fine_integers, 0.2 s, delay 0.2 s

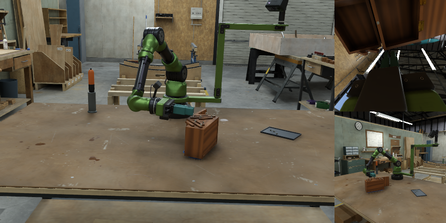R 459 48 144, 23 97 -6, -97 23 1, 6. Camera 1688 -30 473, -97 -1 -26, -1 100 3
45857,4810,14367,-10708,13649,10140,605

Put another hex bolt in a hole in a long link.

45857,4810,14127,-10709,13647,10139,0
